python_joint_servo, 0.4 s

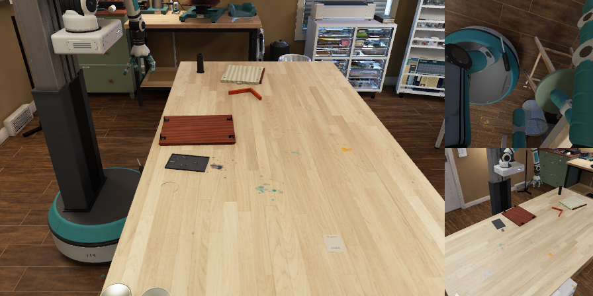R joints -73 49 116 0 15 111, 187 419 818, 0 0 -100, 80 -60 0, 85, tips 0 -49 148, 98 -32 141, 30 41 150, -30 42 150, -100 -32 140. Torso joints 780. Base. Camera 683 -1569 1505, -2 86 -52, 100 2 0
arm.servo_j([-1.279, 0.851, 2.025, -0.007, 0.260, 1.930])
arm.gripper.move(0.085)
arm.move_thumb(0.000, -0.049, 0.148)
arm.move_index(0.098, -0.032, 0.141)
arm.move_middle(0.030, 0.041, 0.150)
arm.move_ring(-0.030, 0.042, 0.150)
arm.move_little(-0.100, -0.032, 0.140)
torso.move(0.780)
base.move(0.000, 0.000, 0.000)

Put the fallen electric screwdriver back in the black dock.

arm.servo_j([-1.281, 0.873, 2.023, -0.007, 0.240, 1.623])
arm.gripper.move(0.080)
arm.move_thumb(0.000, -0.048, 0.146)
arm.move_index(0.108, -0.035, 0.133)
arm.move_middle(0.028, 0.039, 0.147)
arm.move_ring(-0.028, 0.039, 0.147)
arm.move_little(-0.110, -0.036, 0.132)
